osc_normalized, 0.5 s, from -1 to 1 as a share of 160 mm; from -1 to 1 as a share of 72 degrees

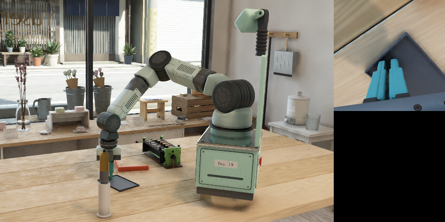R 477 -20 20, -1 0 -100, -92 -40 1, 8. Camera -153 1513 623, 25 -95 -20, -97 -26 3

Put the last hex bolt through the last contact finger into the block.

[0.006, -0.039, 0.113, 0.000, 0.000, 0.000, 0.88]
